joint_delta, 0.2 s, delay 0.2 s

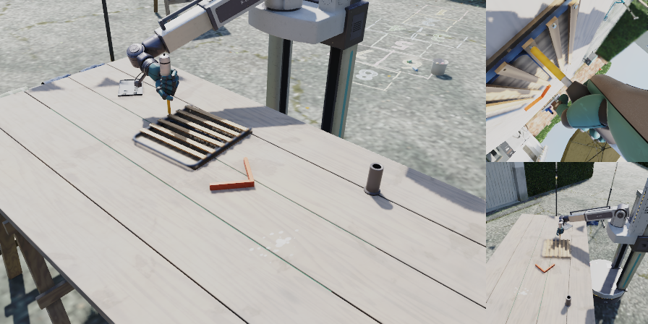R joints 19 69 173 71 -98 147, 675 21 131, 64 76 -11, -76 60 -26, 0, tips 36 65 101, 19 31 74, 6 29 74, -8 26 69, -21 27 70. Torso joints 691. Base. Camera 1573 1208 853, -61 -56 -56, -68 73 1

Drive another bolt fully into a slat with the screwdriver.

R500501498493502502500t498503499i500500491m500500499r499503483l503501477
